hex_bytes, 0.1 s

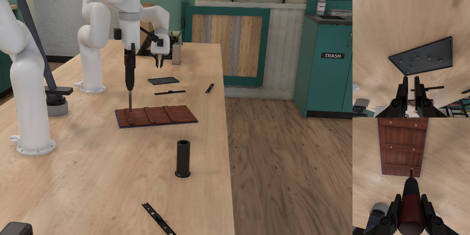R -166 341 1432, -1 100 1, 32 1 -95, 34. L -80 500 2058, -4 91 -42, 100 4 -2, 11. Camera 593, 1 37 93, 100 -2 0

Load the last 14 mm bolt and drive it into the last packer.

800800800800800800FFF8067FD847800800800E05
